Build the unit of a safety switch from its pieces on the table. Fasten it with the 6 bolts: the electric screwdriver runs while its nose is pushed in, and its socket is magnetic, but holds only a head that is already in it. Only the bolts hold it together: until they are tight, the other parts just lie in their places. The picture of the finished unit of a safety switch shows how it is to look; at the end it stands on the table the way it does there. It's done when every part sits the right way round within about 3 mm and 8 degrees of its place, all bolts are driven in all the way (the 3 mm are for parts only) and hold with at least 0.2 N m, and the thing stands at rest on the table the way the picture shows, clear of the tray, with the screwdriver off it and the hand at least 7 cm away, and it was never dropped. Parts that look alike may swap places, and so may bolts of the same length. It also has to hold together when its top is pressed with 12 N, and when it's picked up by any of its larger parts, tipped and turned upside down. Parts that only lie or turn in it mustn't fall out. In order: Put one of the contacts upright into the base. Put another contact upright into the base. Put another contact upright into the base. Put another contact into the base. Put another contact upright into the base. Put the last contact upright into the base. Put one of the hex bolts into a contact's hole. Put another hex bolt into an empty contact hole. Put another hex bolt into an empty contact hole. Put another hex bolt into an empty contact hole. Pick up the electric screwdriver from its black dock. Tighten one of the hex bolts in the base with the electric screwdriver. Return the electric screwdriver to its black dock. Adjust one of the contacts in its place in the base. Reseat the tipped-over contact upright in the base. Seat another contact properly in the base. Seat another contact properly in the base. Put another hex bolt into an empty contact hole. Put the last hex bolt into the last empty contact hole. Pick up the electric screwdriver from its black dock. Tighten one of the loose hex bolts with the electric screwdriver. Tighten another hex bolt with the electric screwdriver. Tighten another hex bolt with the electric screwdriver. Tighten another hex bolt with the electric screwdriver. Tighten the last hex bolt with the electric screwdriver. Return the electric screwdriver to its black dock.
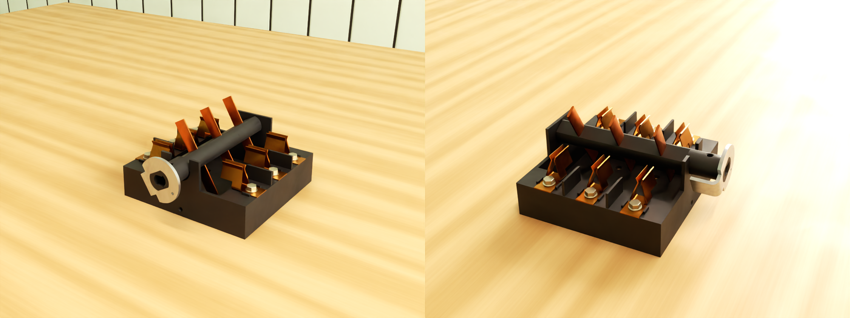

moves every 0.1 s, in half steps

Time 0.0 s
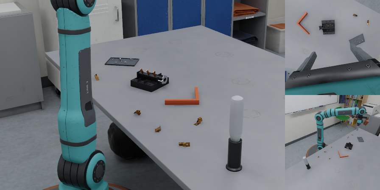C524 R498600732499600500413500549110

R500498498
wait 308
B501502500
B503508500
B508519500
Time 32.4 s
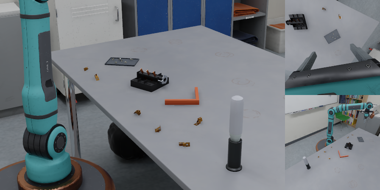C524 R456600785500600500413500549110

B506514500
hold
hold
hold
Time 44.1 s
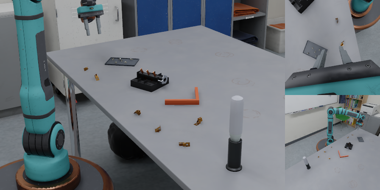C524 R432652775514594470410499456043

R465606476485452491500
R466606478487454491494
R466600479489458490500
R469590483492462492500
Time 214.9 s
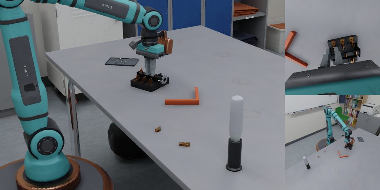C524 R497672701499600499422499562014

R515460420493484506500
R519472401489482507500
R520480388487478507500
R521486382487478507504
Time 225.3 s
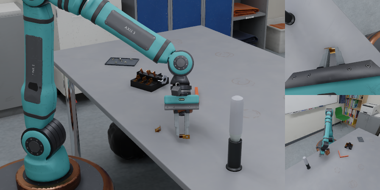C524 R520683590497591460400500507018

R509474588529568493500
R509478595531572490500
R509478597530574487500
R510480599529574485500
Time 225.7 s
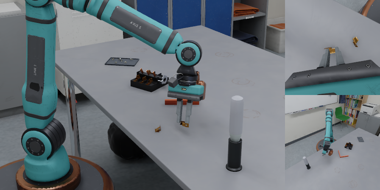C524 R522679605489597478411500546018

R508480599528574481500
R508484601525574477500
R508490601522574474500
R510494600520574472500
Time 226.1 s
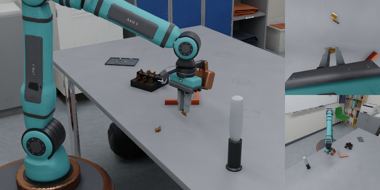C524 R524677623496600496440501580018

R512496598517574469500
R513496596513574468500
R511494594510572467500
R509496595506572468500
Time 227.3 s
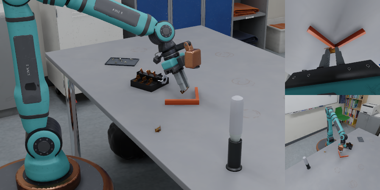C524 R530676670538589474555501583018

R511498586482566478500
R514504589478568479500
R513508594474572479500
R513510594471572482500
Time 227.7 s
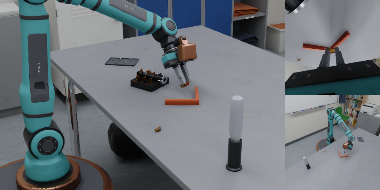C524 R532677685533579449583501555018

R509512597470574487500
R509514597469574491500
R509516597470574495500
R510520590471568499500
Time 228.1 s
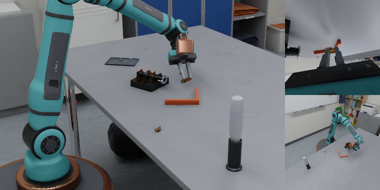C524 R534679699514567428598501520018

R509522578475558500500
R506526556482544502500
R503526536488530503500
R500524516
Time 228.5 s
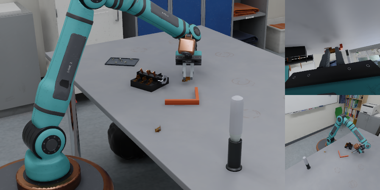C524 R536683713488556418599501486018

R499518506
R498510500
R498502499500502500500
hold
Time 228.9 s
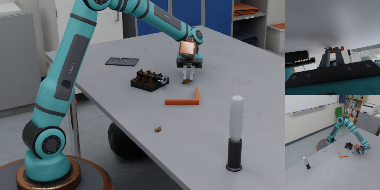C524 R536686714486555418599501484018

hold
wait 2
R498498500
R498500500
R498502500
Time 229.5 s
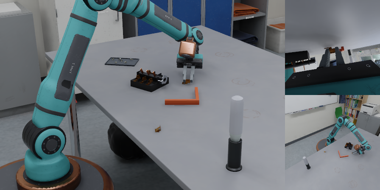C524 R536686714485555418599501483018

R498504499
R498504499
R497504497
R498496499
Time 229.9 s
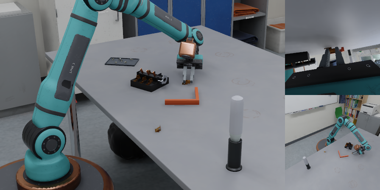C524 R536687714485555417599501483018

R498496499
hold
hold
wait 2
R498498499500500500510
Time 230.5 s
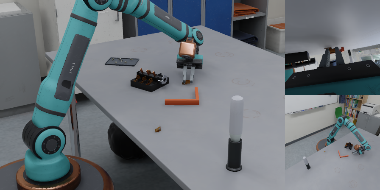C524 R536687713485555418599501483022

hold
hold
hold
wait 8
R498490500
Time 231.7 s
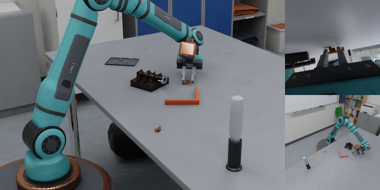C524 R536687713485555418599502483028

R499484504
R500474508504494499500
R500468510510486498503
R498468509518472498500
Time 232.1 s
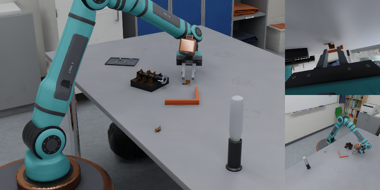C524 R536683715489557419599502488031

R498472507524460498495
R497482503531448501500
R496490501538442503500
R498496499541438507500
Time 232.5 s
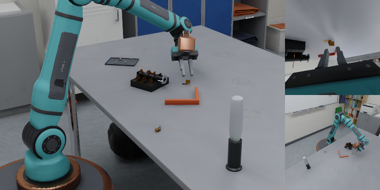C524 R536681715508569428599502513024

R498498499541436508497
R498500499540434513507
R497500497539434515500
R499500496536434520500
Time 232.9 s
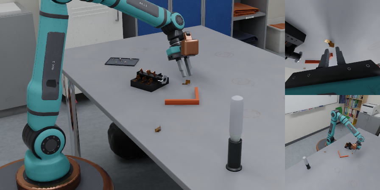C524 R536681715526587457584502554021

R499498496534436522497
R497500497531436527507
R497498497530436530500
R498500499527436533500
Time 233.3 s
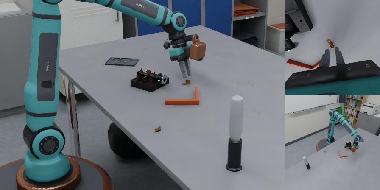C524 R536682715521596483558501582018

R498500499523436534497
R498498499518440533500
R497498497513446530500
R497498497508458525500
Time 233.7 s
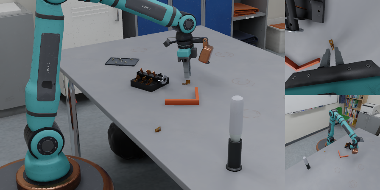C524 R536682714506600498526500596015

R498498499504470517500
R496498499503484512500
hold
hold
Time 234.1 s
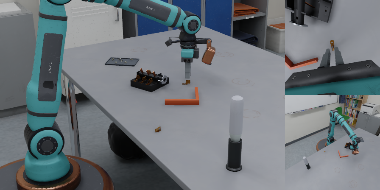C524 R536682714499600500517500599015

hold
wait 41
R500500500
R500504500500504498500
R500512500500506498500
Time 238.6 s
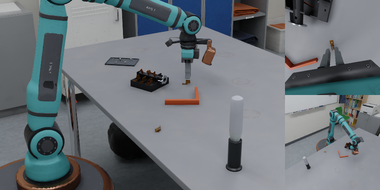C524 R536683714499600500518500598015

R500520500500510500500
R500524500500510500500
R500520500
R500510498
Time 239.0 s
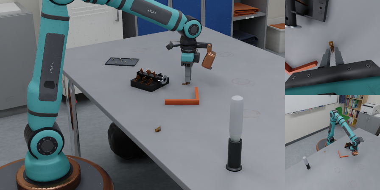C524 R536687715499600500523500597015

R498502499
hold
R498498499500500500497
hold
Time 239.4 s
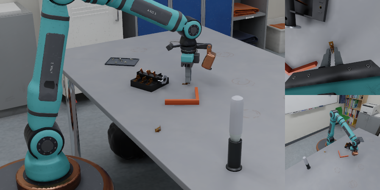C524 R536687714499600500523500597012

R498498499500500500497
hold
R498498500500500500497
hold
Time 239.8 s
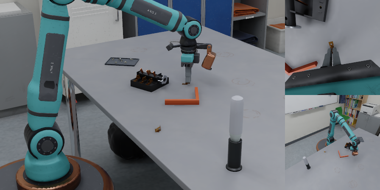C524 R536687714499600500523500597005

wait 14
R498494499
R498488499
R496476499500504498500
R492462502500514498500
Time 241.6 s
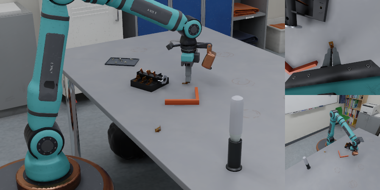C524 R536686714499600500523500597005

R486450503498526500500
R481444507496542501500
R475444508495556503500
R471450507495568503500
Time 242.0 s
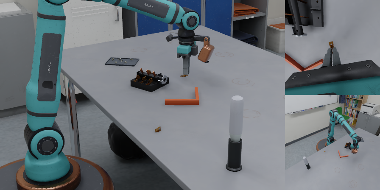C524 R534677715499600498544502590005

R465460507495574503500
R463470507495576505500
R461480509495576505500
R464486511496578507500
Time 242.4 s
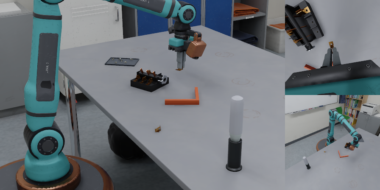C524 R529672717495600496575506566005

R464490511496578507500
R463492509498578507500
R463494509498578509500
R463494507500578508500
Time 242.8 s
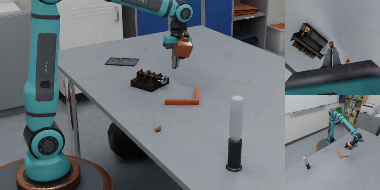C524 R523671718490599497596510525005

R465494509500578508500
R463494507502578508500
R463494507502576508500
R463498507502574508500
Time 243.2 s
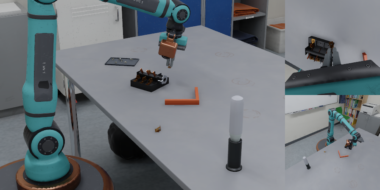C524 R516670720485599504595516474005

R466504506504568507500
R469514501503558505500
R472522495503544503500
R474530488500526502500
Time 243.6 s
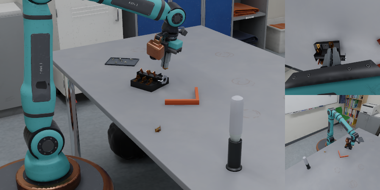C524 R512672720484598511581519444005

R480532484500512500500
R485528487500504500500
R489518490
hold
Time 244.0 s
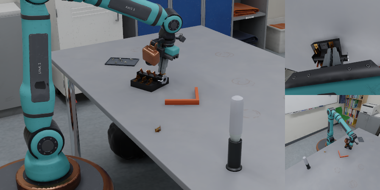C524 R508678718484598512575520437005

hold
R498498499
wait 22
R498500499
R497502497
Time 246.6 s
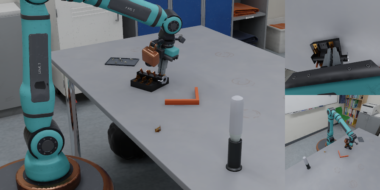C524 R508678718484598512576520438005

R497504497
R497504497
R498504499
hold
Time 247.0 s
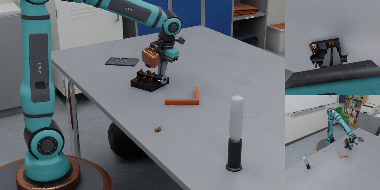C524 R508679717484598512576520438005

R498502500
R498502500
R498504500
R498498499
hold
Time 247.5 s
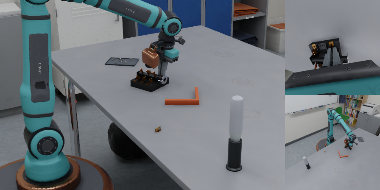C524 R508680717485598512576520438005

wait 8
R500498498
R500496498500500498500
R500498498494500493500
R498498499488500486500
R496498501485500481500
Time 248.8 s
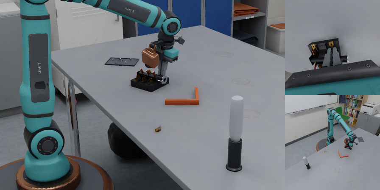C524 R508680717486598511576517437005

R496498501485500481500
R496498501488500484500
R496498501491500488500
hold
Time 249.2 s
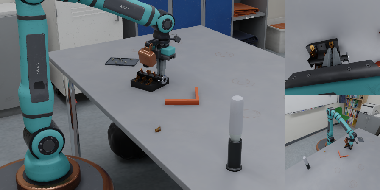C524 R508680717497600502577503436005

hold
hold
R498498499
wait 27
R498498500500500498514
